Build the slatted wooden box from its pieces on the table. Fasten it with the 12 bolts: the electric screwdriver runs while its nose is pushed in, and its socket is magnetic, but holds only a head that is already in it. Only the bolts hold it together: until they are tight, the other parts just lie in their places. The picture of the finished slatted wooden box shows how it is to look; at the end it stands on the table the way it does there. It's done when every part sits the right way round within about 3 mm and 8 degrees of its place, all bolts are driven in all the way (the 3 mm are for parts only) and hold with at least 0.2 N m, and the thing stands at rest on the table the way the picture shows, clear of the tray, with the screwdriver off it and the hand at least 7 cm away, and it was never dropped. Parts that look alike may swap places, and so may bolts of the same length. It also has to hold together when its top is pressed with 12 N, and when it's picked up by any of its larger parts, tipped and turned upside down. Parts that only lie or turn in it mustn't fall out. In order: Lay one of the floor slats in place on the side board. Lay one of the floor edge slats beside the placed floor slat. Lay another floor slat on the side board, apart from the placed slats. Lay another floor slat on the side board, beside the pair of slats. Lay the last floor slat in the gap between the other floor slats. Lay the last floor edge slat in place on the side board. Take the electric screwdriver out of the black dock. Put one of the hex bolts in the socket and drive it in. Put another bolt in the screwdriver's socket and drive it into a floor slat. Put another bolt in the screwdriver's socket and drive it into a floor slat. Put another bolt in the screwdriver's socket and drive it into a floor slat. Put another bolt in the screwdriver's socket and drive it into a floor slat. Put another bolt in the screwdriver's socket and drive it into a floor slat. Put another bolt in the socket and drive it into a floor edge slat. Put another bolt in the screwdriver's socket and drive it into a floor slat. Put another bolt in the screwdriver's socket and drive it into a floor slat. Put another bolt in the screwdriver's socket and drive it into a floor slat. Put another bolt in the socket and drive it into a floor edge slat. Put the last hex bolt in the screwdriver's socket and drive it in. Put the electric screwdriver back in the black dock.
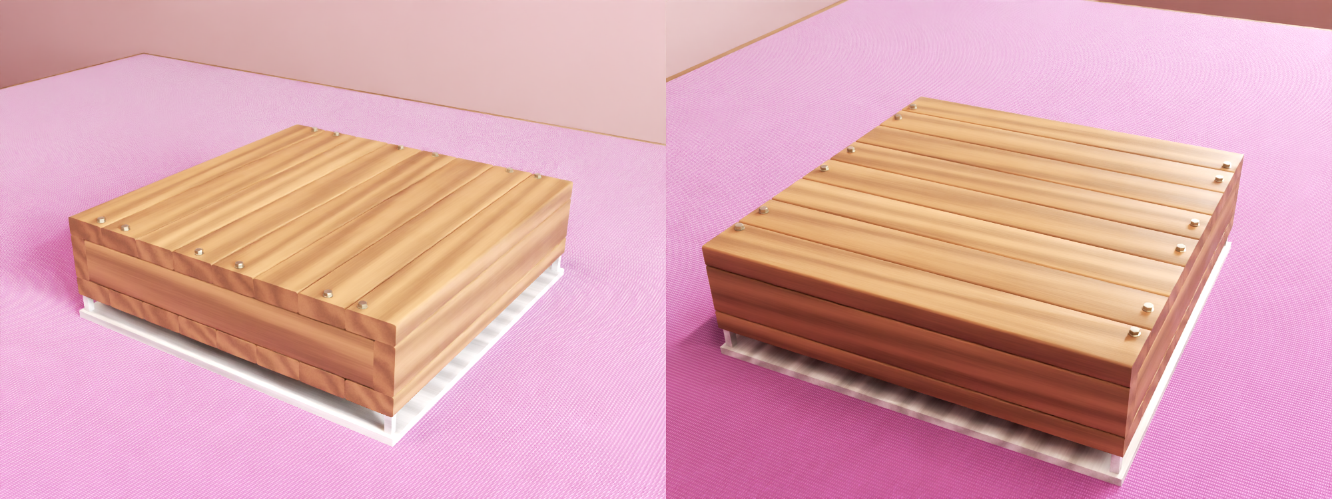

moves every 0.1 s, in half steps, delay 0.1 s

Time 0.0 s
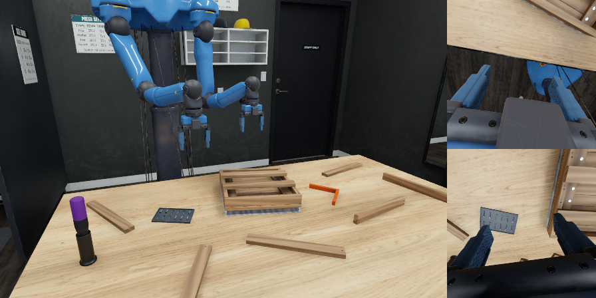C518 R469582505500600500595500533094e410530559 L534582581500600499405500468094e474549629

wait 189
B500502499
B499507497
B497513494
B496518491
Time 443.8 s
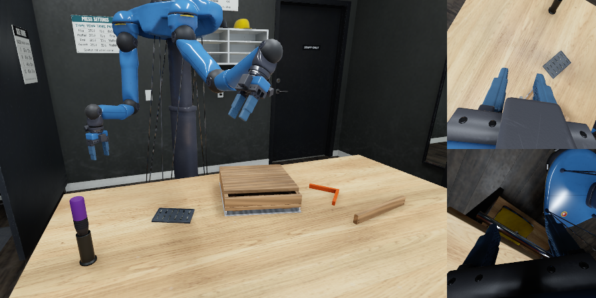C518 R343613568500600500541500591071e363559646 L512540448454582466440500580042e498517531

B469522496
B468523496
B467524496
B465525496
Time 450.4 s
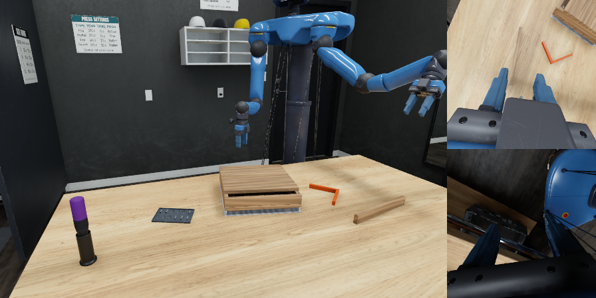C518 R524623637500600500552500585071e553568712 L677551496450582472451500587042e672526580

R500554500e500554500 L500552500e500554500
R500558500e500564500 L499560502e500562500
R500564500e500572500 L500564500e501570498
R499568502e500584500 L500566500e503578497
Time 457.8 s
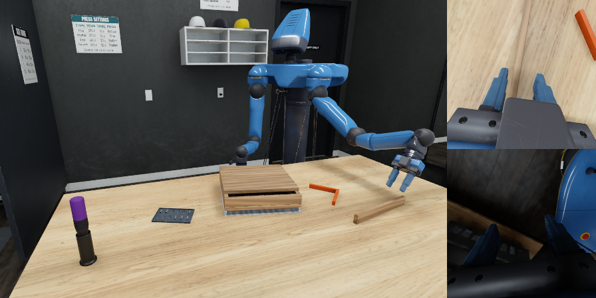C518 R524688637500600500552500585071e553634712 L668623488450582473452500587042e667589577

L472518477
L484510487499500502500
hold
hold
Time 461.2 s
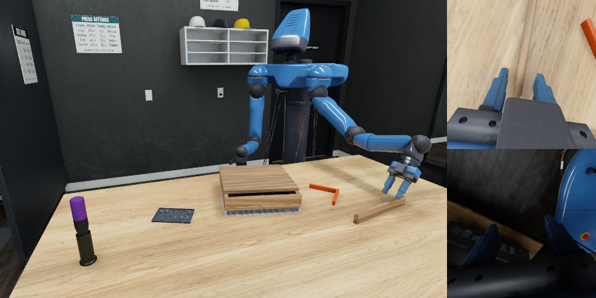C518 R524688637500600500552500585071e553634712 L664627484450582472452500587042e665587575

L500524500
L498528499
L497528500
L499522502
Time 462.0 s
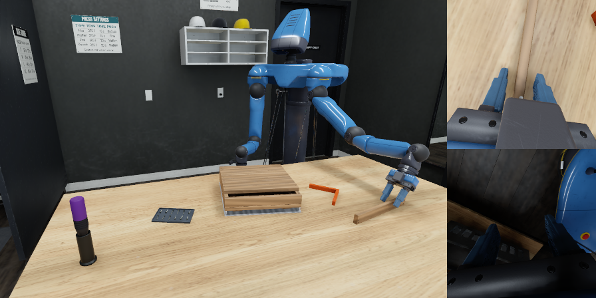C518 R524688637500600500552500585071e553634712 L663635484449582473452500588042e665588575

L502500501500500500460
L500500500500500500460
L500498500500500500460
L500498500500500500467
hold
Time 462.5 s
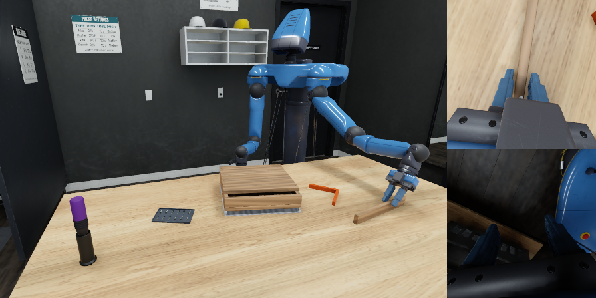C518 R524688637500600500552500585071e553634712 L663635484449582473452500588015e665588575

hold
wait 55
R498498499
R494490495496498502500 L500492500
R486478489490494502500 L497482500
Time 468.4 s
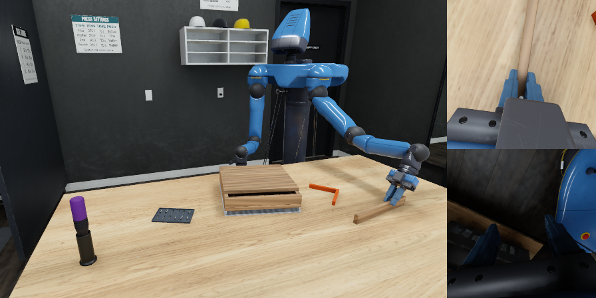C518 R524687637499600499552501586071e553634712 L663634484449582473452500588015e665588575

R475460477481488505500 L496466502
R465442467474482507500 L492454504
R456428459467478509500 L477450507497500500500
R448418453463474511500 L457452509494500501500
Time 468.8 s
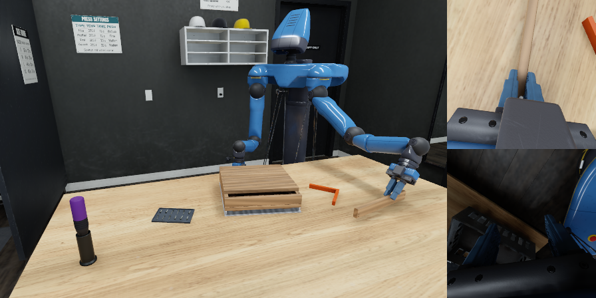C518 R515673629495597476537524590071e553634713 L659624485450582471452501588015e664590576

R448414450460474511500 L432458515493500502500
R450412447460474511500 L413464520493500502500
R450410447460474511500 L405466526492500501500
R449412449460474511500 L403464525490498502500
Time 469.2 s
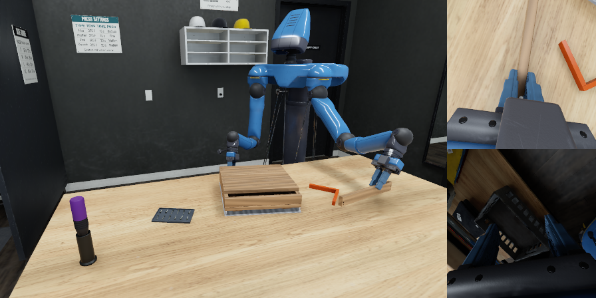C518 R505656618495587450519550585071e549633710 L643617489450580467452506587015e655600581

R454420455463478511500 L403462525492498504500
R463432463470482509500 L403462525492500504500
R474452474479486507500 L404464523490500502500
R483470483486492504500 L403466525490500502500
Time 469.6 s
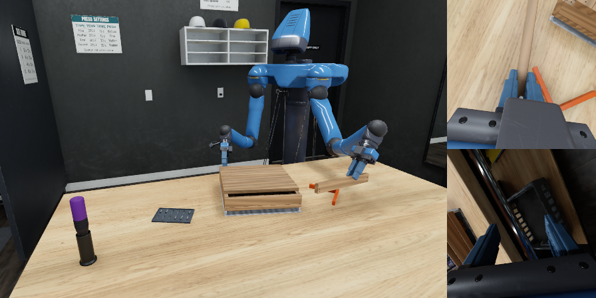C518 R496640610498572431502569572071e544632706 L619608496449576460450512586015e644607585

R492486491 L402466526490500502500
L403466528490500502500
L403466525490500502500
L403464522490500502500
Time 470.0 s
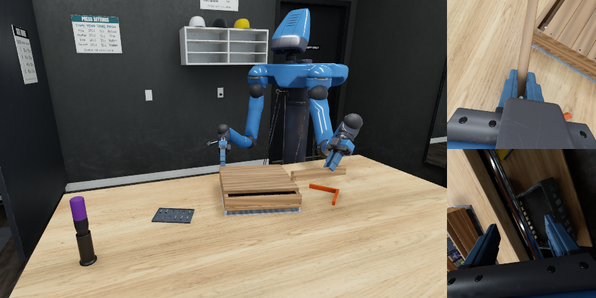C518 R496639609498571430501571571071e543632705 L597601501448572454450517585015e634610588

L400462525490500502500
L400462525490500502500
L399464527490500502500
L399464527490500502500
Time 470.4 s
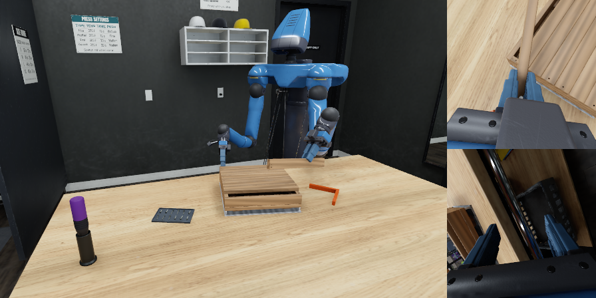C518 R496639609498571430502570571071e543632705 L575593507447568449449522583015e622610590

L400462525490500502500
L402462524490500502500
L400460525490500502500
L399460527490500502500
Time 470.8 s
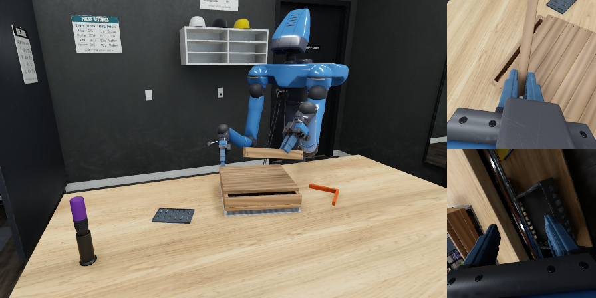C518 R496639609498571430502570571071e543632705 L553585513447564444448527581015e610608592

L399464527490500502500
L402468526489500501500
L410468525490500502500
L423470523492500504500
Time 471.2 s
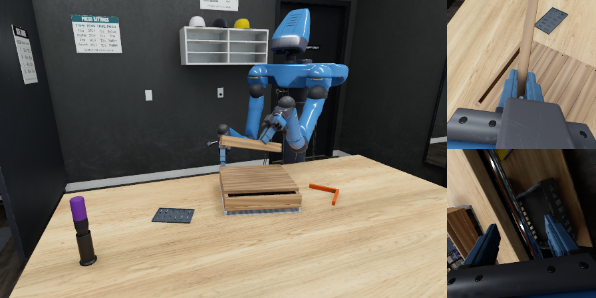C518 R496639609498571430502570571071e543632705 L532578518446559440448532579015e597603595

L445476515493500502500
L467486509
L486492504
L496496502
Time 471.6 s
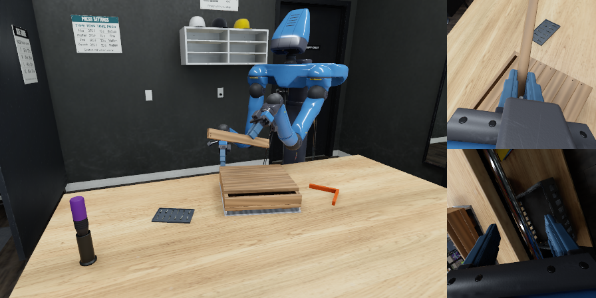C518 R496639609498571430502571571071e543632705 L525575520446558439447534578015e592601596

hold
hold
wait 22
R500496503 L500496500
R500488503 L500488500
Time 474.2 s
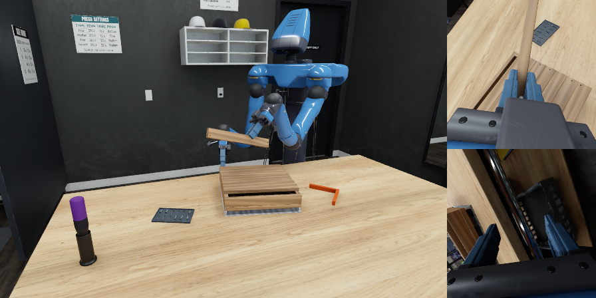C518 R496639609498571430502571571071e543632705 L525575520446558439448534578015e591601596

R500478500e498482499 L502476501e497480500
R500466500500498500500e500464500 L502466501e500466503
R502458501e502454501 L502456501e500456503
R502452501e502450501 L500450503e500452503
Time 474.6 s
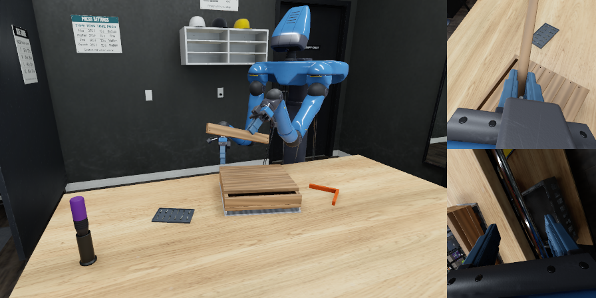C518 R496632609499571429501571571071e543625705 L525568520446558439448534578015e591594596

R500444500e502442501 L499442502e499444502
R500436500e502434501 L500436500e500436503
R500432500e505422504 L500432500e503428505
R500428500e505412507 L502428501e505422509
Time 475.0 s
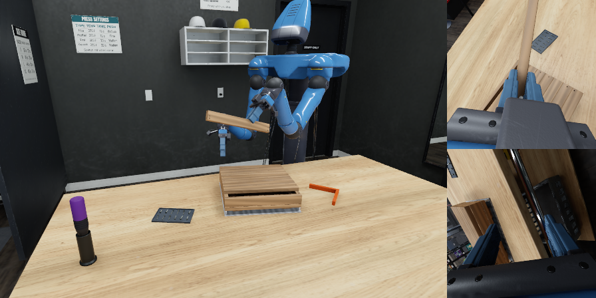C518 R496618609499571429501571571071e542615704 L525554520446558439448534578015e590581594

R500428500e510402510 L502428501e508418512
R500430500e512392514 L500428500e512414517
R500432500e516384518 L500432500e517412521
R500436500e518380522 L502438501e518414525
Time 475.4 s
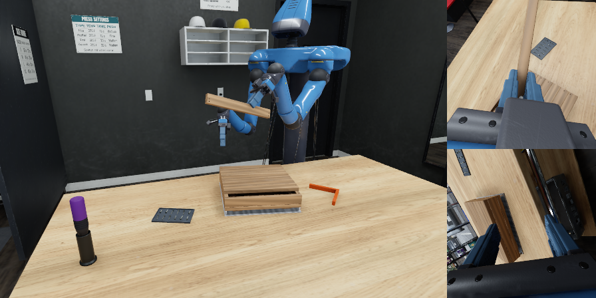C518 R496603609498570429501571570071e541604702 L525539520446558439448534578015e588568593

R500444500e521378525 L502442501e522416528
R500450500e524378527 L500450500e525422530
R500458497e525384530 L500460500e525430533
R500468497e525394530 L502470501e525440533
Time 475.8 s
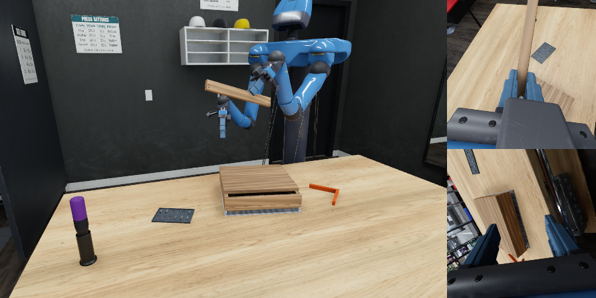C518 R496592609498570429501571570071e540594702 L525528520446558439448534578015e588557592

R500480500e525408530 L502480501e523452532
Re523426526 Le522464528
Re518444522 Le517476524
Re515452517 L500498500e515480520
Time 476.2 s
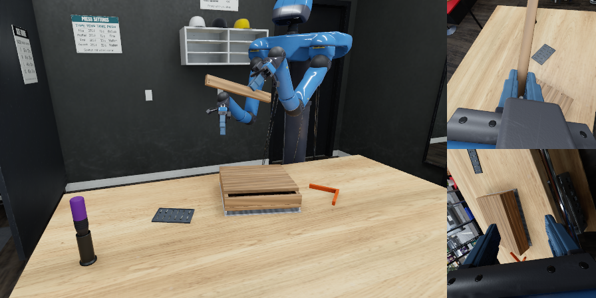C518 R496590609499571429501571571071e542588703 L525526520446558439448534578015e590553594

Re512460514 Le512482517
hold
hold
hold
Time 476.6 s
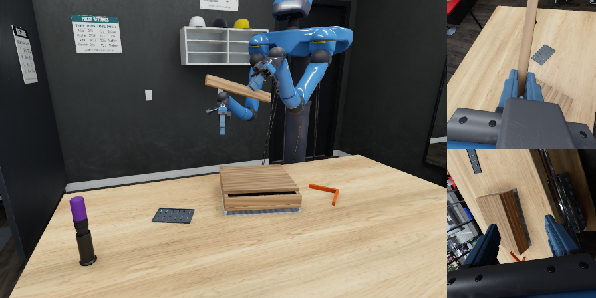C518 R496590609499571429501571571071e543583705 L525525520446558439447534578015e591551596

hold
hold
hold
hold
hold
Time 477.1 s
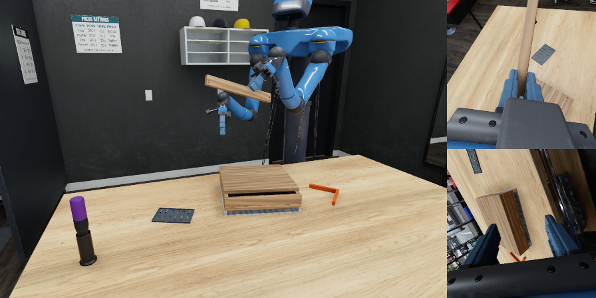C518 R496590609499571429501571571071e543583705 L525525520446558439447534578015e591551596

hold
hold
hold
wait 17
B501498504
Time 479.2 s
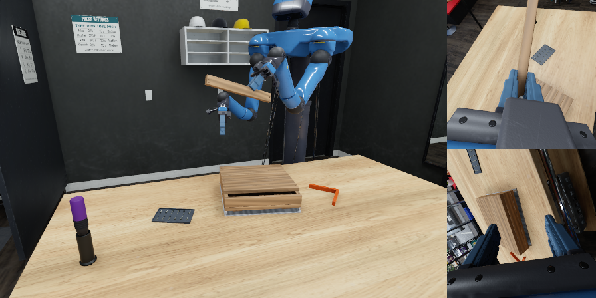C518 R496589609499571429501571571071e543583705 L525525520446558439447534578015e591551596

B502495510
B503492518
B504488525
B505485532
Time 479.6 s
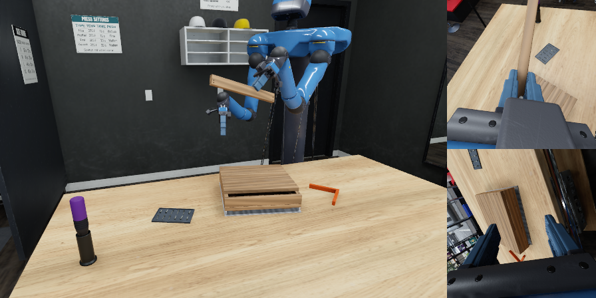C518 R497589604502571429497571571071e540583703 L531525517449558436443534575015e593551596

B506482538
B508479545
B509476551
B510474557
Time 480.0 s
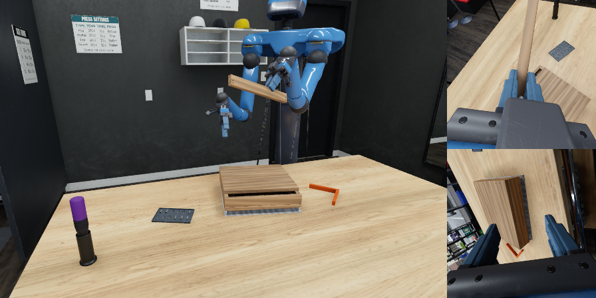C518 R503589592513571431486571569071e531583697 L550525511460558429432534566015e598551598

B512471562
B513469567
B513468570
B514466574
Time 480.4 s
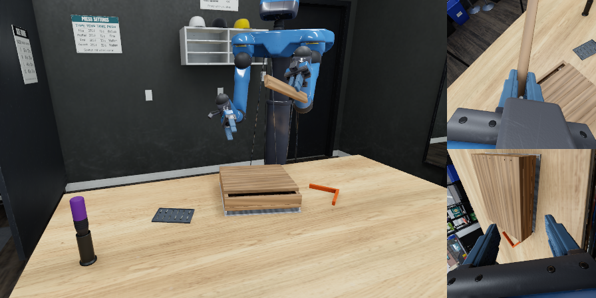C518 R513589576528571435472571565071e519583685 L577525506476558422420534550015e605551602

B515464577
B515463579
L497500500498498499500 B515463581
B516463582
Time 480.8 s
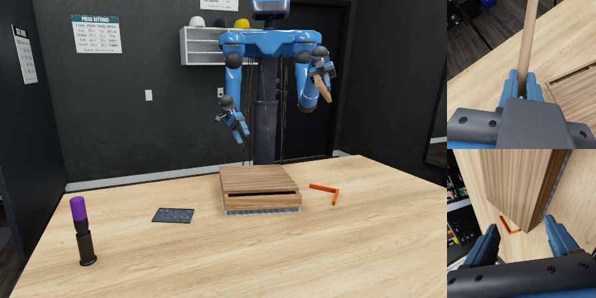C518 R527589562541571443459571558071e509583668 L604525508494557418411534531015e612551609

L500498500500500500500 B516462582
B515462582
B515463582
B516464580
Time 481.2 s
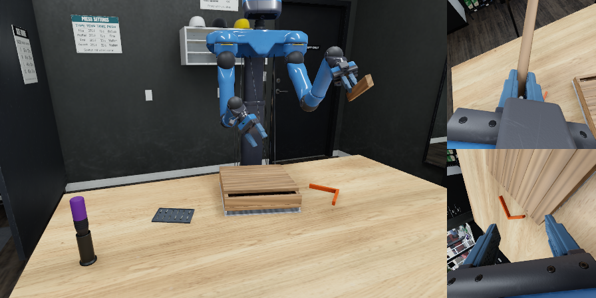C518 R550589550555571456444571544071e502583648 L638525519517558420406534505015e617551617

B515464577
B514466574
B513468571
B512469567
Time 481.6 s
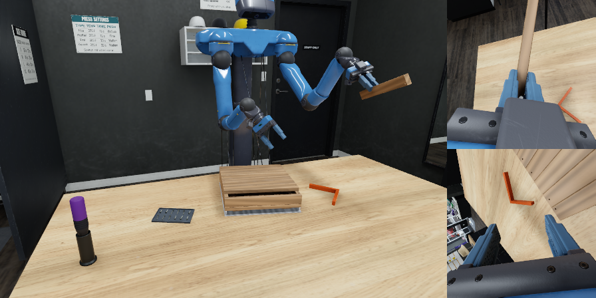C518 R567589545563571468437571532071e501583629 L660525532532558425407534486015e620551625

B511471562
B510474556
B509477551
B508479545
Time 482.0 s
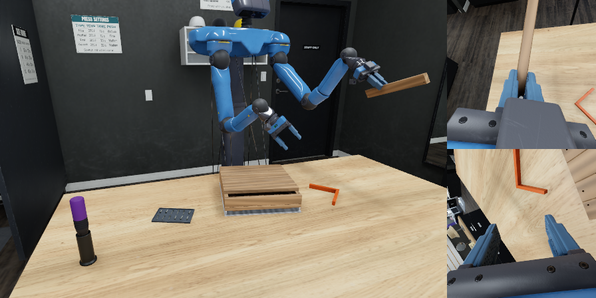C518 R585589544568571481432571519071e503583615 L678525550546558433411534468015e621551632

B507482538
B505485532
B504488525
B503492518
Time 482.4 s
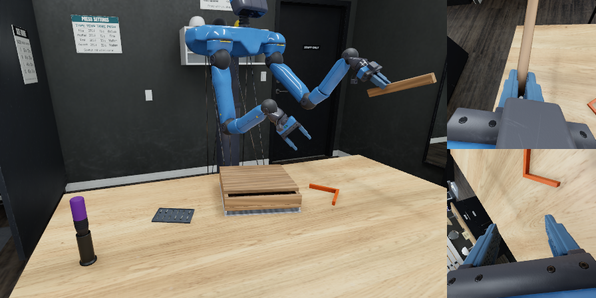C518 R592589544569571487430570513071e506583607 L685525558552558437414534461015e621551636

B502495510
hold
hold
hold
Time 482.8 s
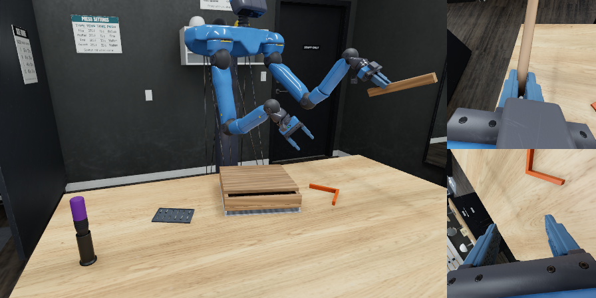C518 R594589544570571488430571512071e506583606 L687525560553558438415534460015e621551637

hold
hold
hold
hold
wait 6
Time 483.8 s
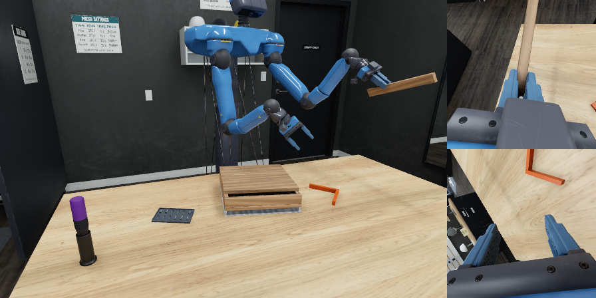C518 R594589544570571488430571512071e506583606 L686525560553558438415534460015e621551636

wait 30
R500498500500500500488
R503494497 L491506498500502503500
R508488491 L484516495501504508500
R515476481500502500500 L470532489502508517500
R521464473 L456548485502514522500
